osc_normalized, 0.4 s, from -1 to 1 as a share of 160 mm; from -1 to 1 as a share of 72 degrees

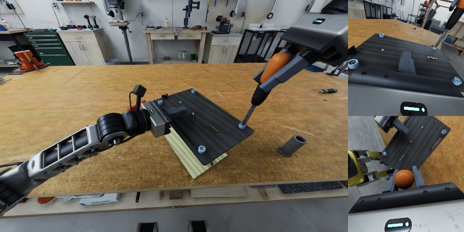R 364 -214 328, 10 49 -87, 98 -19 1, 34. L 420 -39 200, 48 -86 -15, -87 -49 0, 0. Base. Head -2 42. Camera 124 -3 444, 74 -3 -67, -3 -100 0

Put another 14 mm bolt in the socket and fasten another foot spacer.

[0.012, 0.011, -0.005, 0.000, 0.000, 0.000, 0.55, 0.000, 0.000, 0.000, 0.000, 0.000, 0.000, 1.00, 0.000, 0.000, 0.000, 0.000, 0.000]
